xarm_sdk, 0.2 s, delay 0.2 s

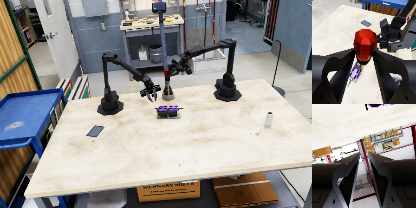R 278 -125 155, 94 15 -31, -9 97 22, 16. L 236 -9 314, 20 -79 -58, -97 -25 1, 30. Camera 1719 -132 1003, -85 1 -52, 7 99 -9
right.set_servo_cartesian([278.0, -124.5, 155.5, 145.4, 67.6, 152.5])
right.set_gripper_position(206)
left.set_servo_cartesian([236.1, -9.0, 313.6, 178.9, -54.5, -74.5])
left.set_gripper_position(391)

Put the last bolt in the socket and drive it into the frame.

right.set_servo_cartesian([317.2, -206.5, 146.0, 148.6, 51.5, 128.6])
left.set_servo_cartesian([272.4, 12.7, 272.6, 179.9, -54.6, -70.0])
left.set_gripper_position(256)
